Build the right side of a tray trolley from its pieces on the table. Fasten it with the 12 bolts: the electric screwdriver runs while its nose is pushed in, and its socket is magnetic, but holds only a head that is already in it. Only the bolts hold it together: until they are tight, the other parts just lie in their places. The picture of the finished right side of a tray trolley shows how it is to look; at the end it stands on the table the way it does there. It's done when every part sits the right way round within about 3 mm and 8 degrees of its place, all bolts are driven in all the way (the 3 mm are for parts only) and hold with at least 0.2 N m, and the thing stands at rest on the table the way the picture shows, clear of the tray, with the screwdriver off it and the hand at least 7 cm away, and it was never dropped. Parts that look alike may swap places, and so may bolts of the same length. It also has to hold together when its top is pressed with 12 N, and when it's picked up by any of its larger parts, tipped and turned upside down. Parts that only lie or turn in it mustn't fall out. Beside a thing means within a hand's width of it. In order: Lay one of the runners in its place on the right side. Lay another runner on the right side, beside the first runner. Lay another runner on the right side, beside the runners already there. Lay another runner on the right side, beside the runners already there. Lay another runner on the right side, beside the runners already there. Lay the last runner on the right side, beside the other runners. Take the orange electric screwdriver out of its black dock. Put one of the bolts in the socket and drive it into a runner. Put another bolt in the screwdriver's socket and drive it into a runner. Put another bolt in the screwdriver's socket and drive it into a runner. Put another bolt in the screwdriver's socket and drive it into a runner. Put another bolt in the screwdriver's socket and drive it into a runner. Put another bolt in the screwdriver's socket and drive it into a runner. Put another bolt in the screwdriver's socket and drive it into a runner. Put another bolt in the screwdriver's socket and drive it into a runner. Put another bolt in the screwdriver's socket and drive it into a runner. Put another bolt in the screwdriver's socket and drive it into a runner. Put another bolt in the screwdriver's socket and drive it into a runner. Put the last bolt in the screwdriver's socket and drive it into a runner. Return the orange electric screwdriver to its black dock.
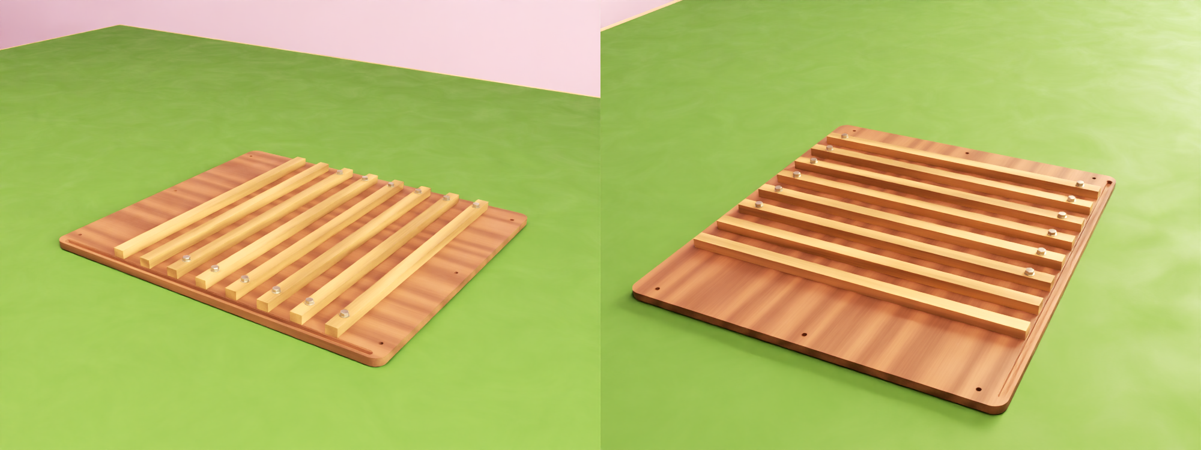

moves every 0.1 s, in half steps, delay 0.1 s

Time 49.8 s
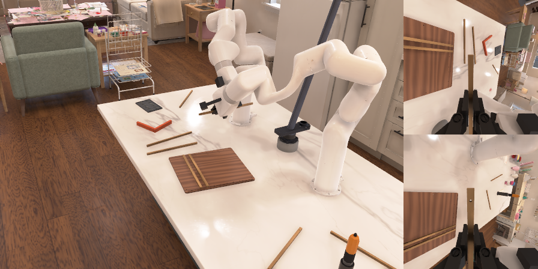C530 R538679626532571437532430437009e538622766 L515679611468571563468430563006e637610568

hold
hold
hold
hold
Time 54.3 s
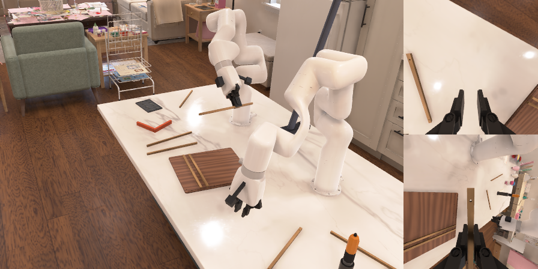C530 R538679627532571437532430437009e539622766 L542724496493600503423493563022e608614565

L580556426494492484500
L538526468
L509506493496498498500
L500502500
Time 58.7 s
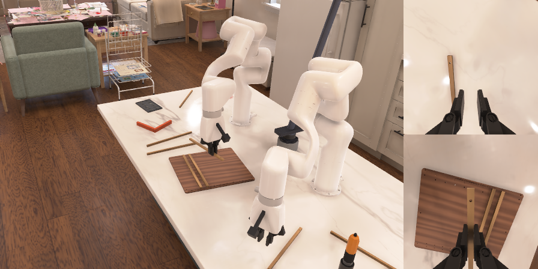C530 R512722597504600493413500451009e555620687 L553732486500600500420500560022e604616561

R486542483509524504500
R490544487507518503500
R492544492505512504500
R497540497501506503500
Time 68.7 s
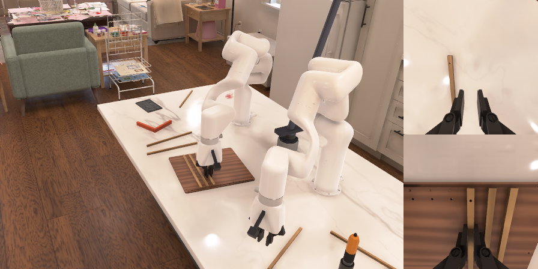C530 R509745594500600500405500468015e556631673 L553732486500600500420500560022e604616560

hold
hold
R500504500
hold
R500498500 L505504498
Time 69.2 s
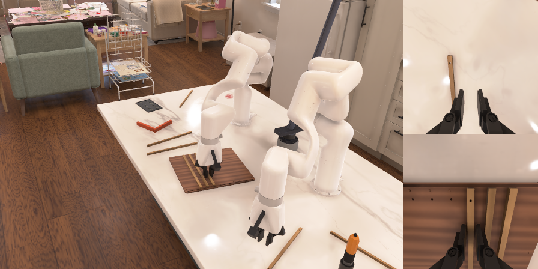C530 R509745594500600500405500468016e556631673 L553732486500600500420500560022e604616560

R500490500500500500506 L513508495
R500470500 L526520490
R498450499 L535528485
R498440499e508480523 L542538483
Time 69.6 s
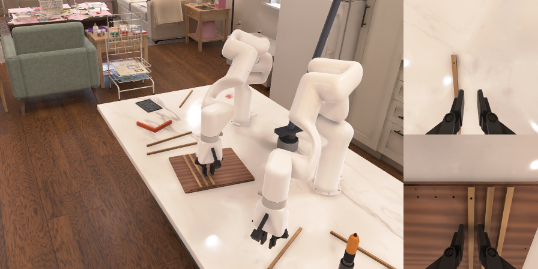C530 R510741594500600500405500468022e556630674 L556735484500600500420500560022e604616560

R502442501 L538536482500502500500
R503452499 L528534486
R496468498 L517528492
R499486502 L506526501
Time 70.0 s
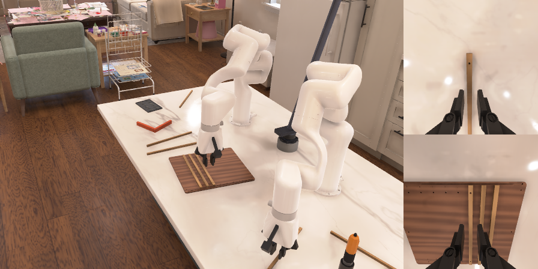C530 R509730594500600500405500468022e557625679 L564742481500600500421500561022e602618556

L502522501
L499516502
L500510500
R500500500
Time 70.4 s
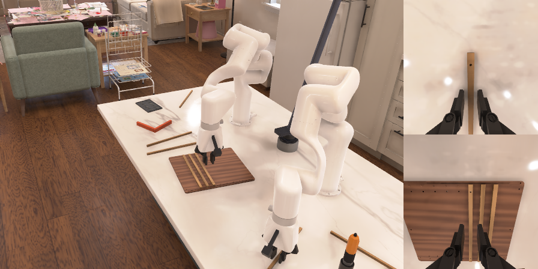C530 R509728594500600500405500468022e557625680 L564746481500600500421500561022e600620554

L500502500
L500500500500500500478
hold
hold
hold
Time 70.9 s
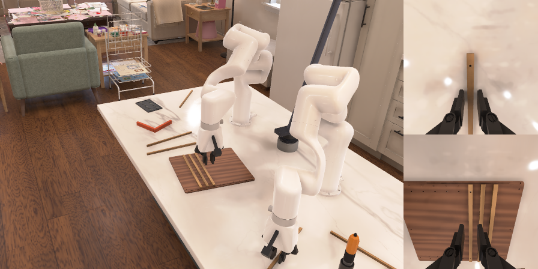C530 R509728594500600500405500468022e557625680 L564747481500600500421500561015e600620554

hold
hold
hold
hold
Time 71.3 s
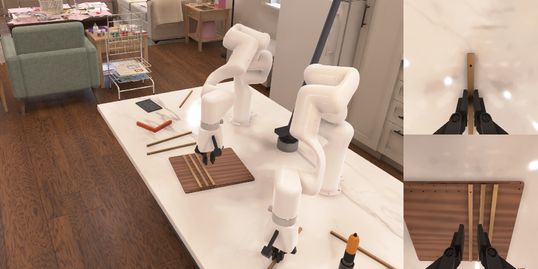C530 R509728594500600500405500468022e557625680 L564747481500600500421500561009e600620554

hold
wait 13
R491502505500506500500
R475506513503518499500e485500500
R452510525503532499500e471498503
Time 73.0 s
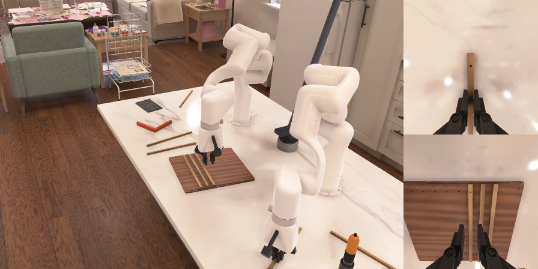C530 R508729595500600501404500471022e555625680 L564747481500600500421500561009e600620554

R437512536503544499500e459496508
R424514545503556499500e449494513
R411514555503566499500e442494518
R407510560500572500500e439494524
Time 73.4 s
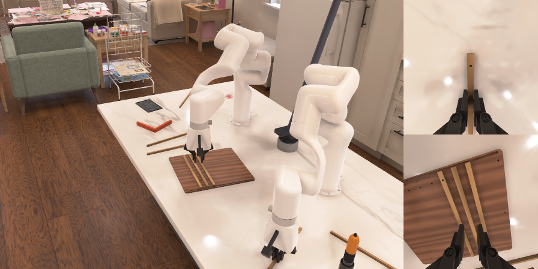C530 R496731602501600503400501501022e548624681 L564747481500600500421500561009e600620554

R409508565500574500500e439492530
R411506568500574500500e441492535
R413500569499574502500e446492540
R419494565499570502500e454492541
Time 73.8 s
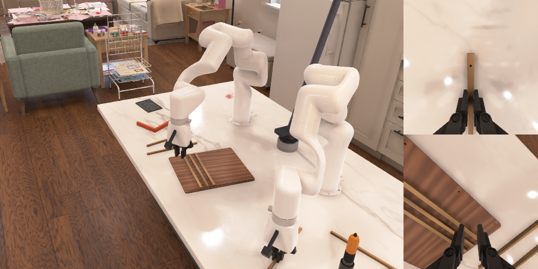C530 R476733616502600503415500553022e535623687 L564747481500600500421500561009e600620554

R435496559497558501500e464494537
R445496550497548501500e473494532
R456494540498540504500e480496526
R472496525499526502500
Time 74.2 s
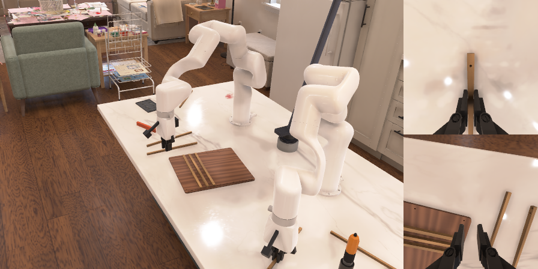C530 R461732628501600501447500585022e527622695 L564747481500600500421500561009e600620554

R491500511500512500500
R496500505500504500500
hold
R500500500
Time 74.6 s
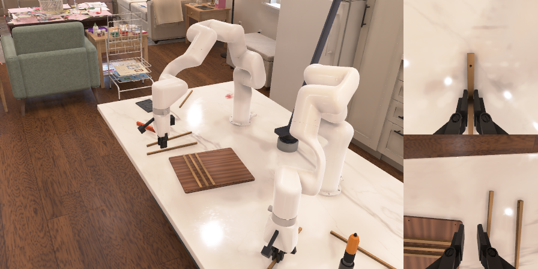C530 R458732632500600500458500591022e526621697 L564747481500600500421500561009e600620554

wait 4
L500494500
L500484500
L501470498
L500460500
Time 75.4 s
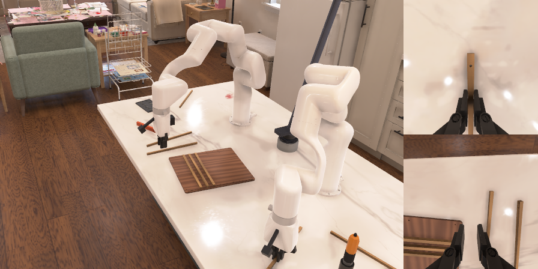C530 R458732632500600500458500591022e526621697 L564745481500600500421500561009e601620555

L497446501
L495440507501498498500
L492440514500496500500
L487452529502492501500
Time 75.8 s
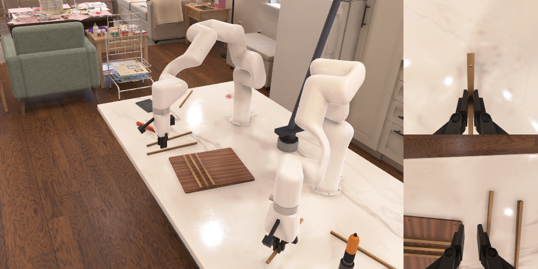C530 R458732632500600500458500591022e526621697 L563733482500600499420501560009e608615560

L479466550501488498500
L470476563501484498500
L465490581501482498500
L464498589500480500500
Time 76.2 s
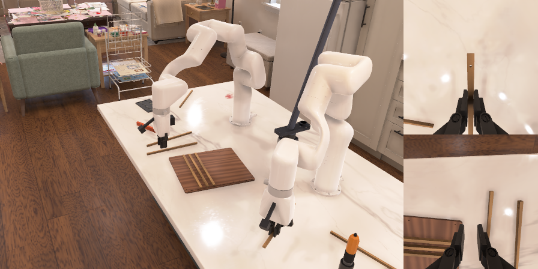C530 R458732632500600500458500591022e526621697 L559726491500600500415500553009e613612565

L460500596500478500500
L458500597500476500500
L461502594502478501500
L461502594502478501500
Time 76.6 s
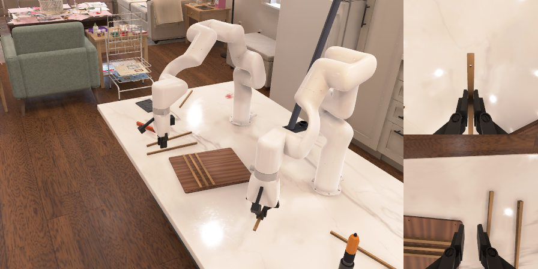C530 R458732632500600500458500591022e526621697 L551726511501600499408501538009e619610570

L462502593500478500500
L460500596500478500500
L461500594500478500500
L461498590502478501500
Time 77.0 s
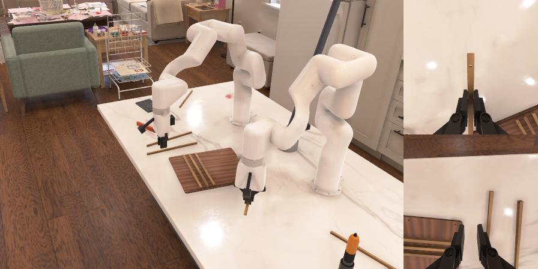C530 R458732632500600500458500591022e526621697 L542726534500600499402501521009e622609574

L461498594502478501500
L462500597500476500500
L462502599500476500500
L461504594500478500500
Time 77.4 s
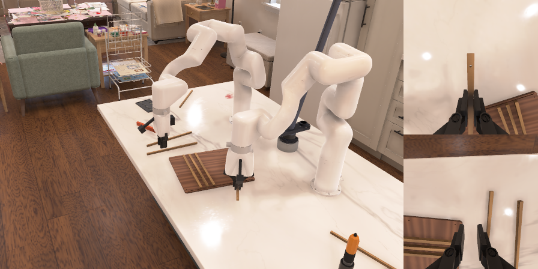C530 R458732632500600500458500591022e526621697 L533726554500600500400500504009e620609577

L459502595502478501500
L460500592502478501500
L462500593500478500500
L463504591500478500500
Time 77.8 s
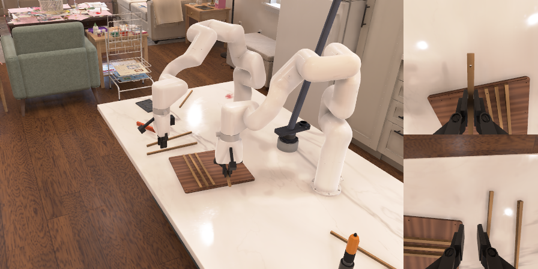C530 R458732632500600500458500591022e526621697 L525726574500600500401500487009e614610579

L462508588500480500500
L468516573500482500500
L475524559502486501500
L484534543502490501500
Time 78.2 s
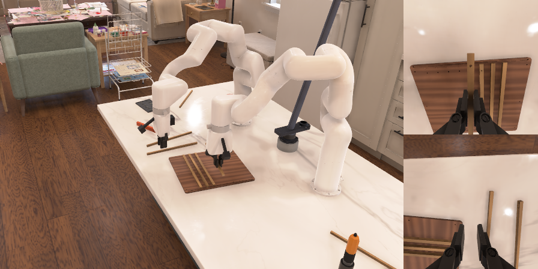C530 R458732632500600500458500591022e526621697 L518729592501600500404501472009e606613582

L490536522
L497534512
L499524502
L500518500
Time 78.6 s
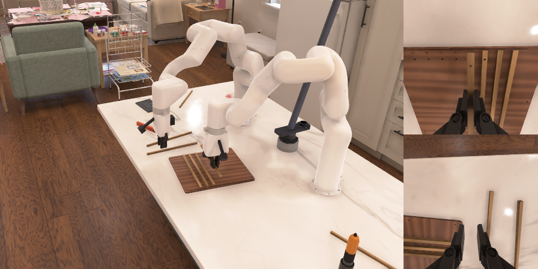C530 R458732632500600500458500591022e526621697 L516736597500600500405501469009e601615583

hold
L500502500
hold
hold
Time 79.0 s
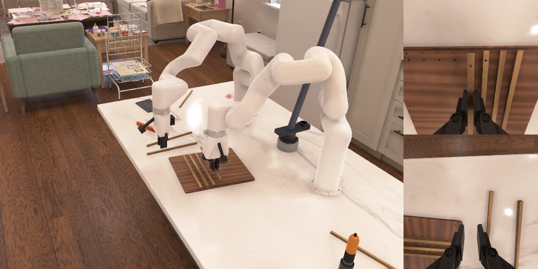C530 R458732632500600500458500591022e526621697 L516738597500600500405500469009e600615583

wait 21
L500502500498498499500
L501510498
L501518498
L501526498
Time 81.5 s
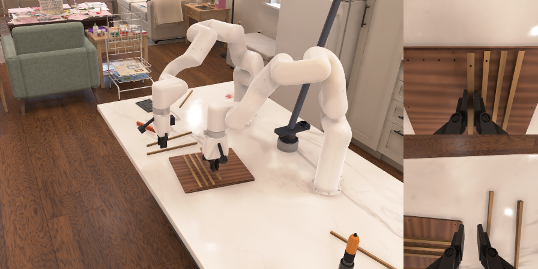C530 R458732632500600500458500591022e526621697 L516740596501600500405501468009e599616584

L500528500
L501522498
L503514499
L500508500501498503500
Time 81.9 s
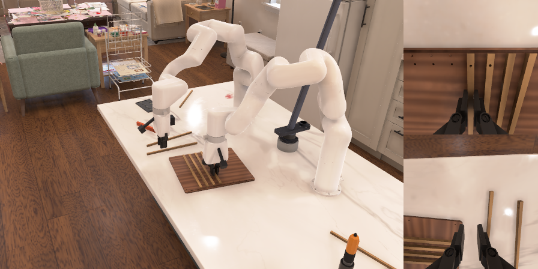C530 R458732632500600500458500591022e526621697 L516744596501600500405501468009e596617584

L500506500
L500506500
L498504499498500499500
hold
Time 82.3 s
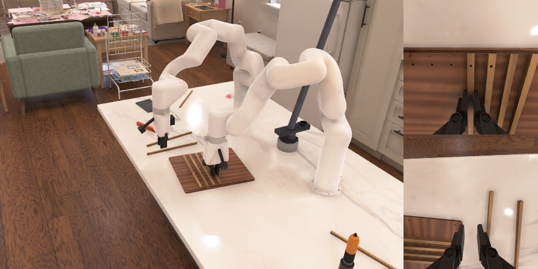C530 R458732632500600500458500591022e526621697 L516745596500600500405500468009e596617584

hold
hold
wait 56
L498504499500500500514
L498504499500500500507
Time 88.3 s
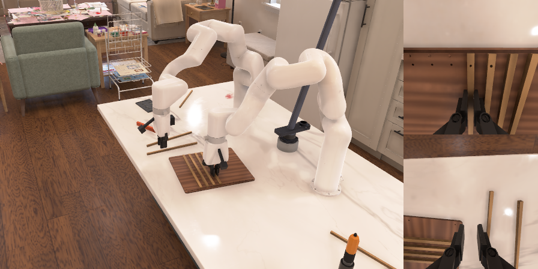C530 R458732632500600500458500591022e526621697 L516745596500600500405500468009e596618584

hold
hold
R498502504 L504500500
R498508510 L504492500
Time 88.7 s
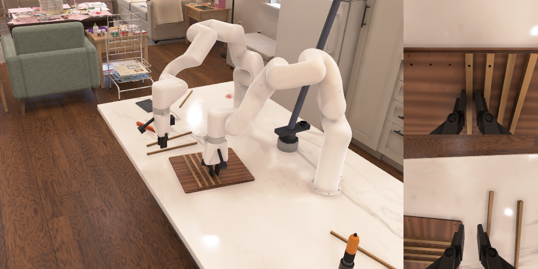C530 R458732632500600500458500591022e526621697 L516745596500600500405500468016e596618584

R497516523 L502474501500500500506
R496526535 L499454502
R494532543500498500500 L500444500
R494536543 L503442499
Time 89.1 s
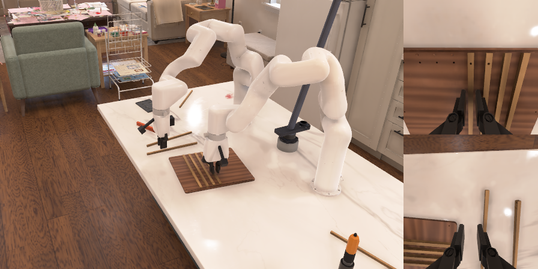C530 R457736638500600501458500591022e525621698 L516738596500600500405500468016e601615583

R494534534 L501448498
R495532522 L500464500
R496526509 L501482498
R498524506
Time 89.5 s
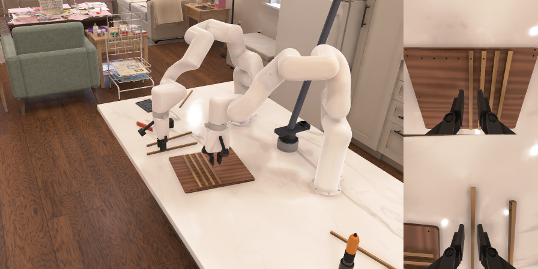C530 R456742643501600501457500590022e523622698 L517730596500600500405500468022e606613583

R499518502 L500498500
R502512501
R501506498
hold
